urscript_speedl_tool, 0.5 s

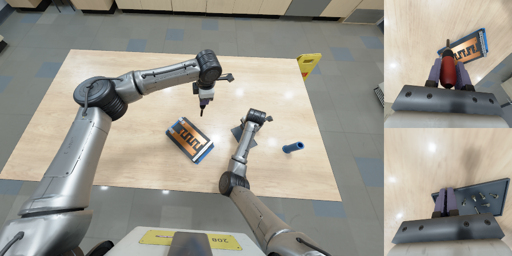R 327 717 277, 16 98 6, 35 0 -94, 3. L 51 480 325, 0 100 0, 11 0 -99, 30. Base. Camera 735, 0 93 36, 100 0 0

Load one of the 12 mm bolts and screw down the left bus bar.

speedl(in_tool([-0.011, -0.006, -0.037, 0.04, 0.05, -0.23]), a=5) # right
rq_move(255) # right
speedl(in_tool([0.000, 0.000, 0.000, 0.00, 0.00, 0.00]), a=5) # left
rq_move(255) # left
set_base([0.000, 0.000, 0.000])
